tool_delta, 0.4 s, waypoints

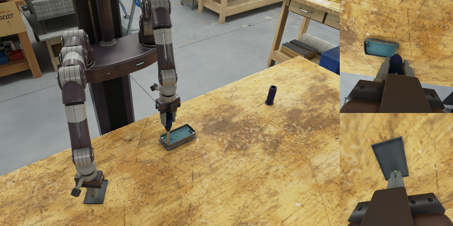R -306 970 649, -1 100 -1, 100 1 -8, 3. L -11 827 924, 0 100 0, -85 0 -53, 37. Base. Camera 1767, 0 65 76, 100 0 0

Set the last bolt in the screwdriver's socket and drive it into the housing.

R537490457484471538497 L480537410500500500490 B500500500
